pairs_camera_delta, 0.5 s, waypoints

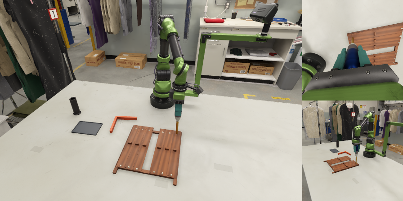R 135 51 853, 4 84 54, -22 54 -82, 34. Camera 691, -2 -83 -56

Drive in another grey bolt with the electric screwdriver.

position x=+0 y=+6 z=+7 rotation rx=+0.2 ry=+0.0 rz=+0.1 grip=-10
